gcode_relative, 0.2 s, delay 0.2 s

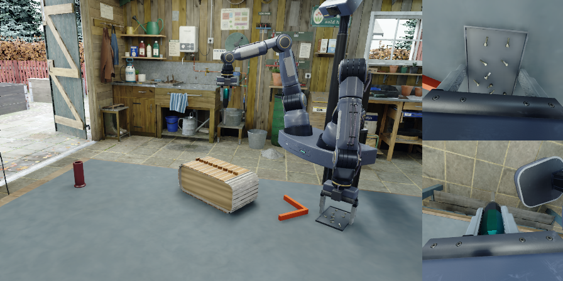R 454 -301 337, 1 0 -100, -96 28 -1, 31. L 334 475 13, -1 -1 -100, -48 88 -1, 96. Base. Camera 1131 1214 567, -35 -89 -28, -93 36 3

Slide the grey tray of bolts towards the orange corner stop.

T1 G91 G1 X-0.1 Y-0.3 Z0.0 A0.0 B0.0 C0.0 S0.0
T2 G91 G1 X0.0 Y0.0 Z0.0 A0.0 B0.0 C0.0 S109.8
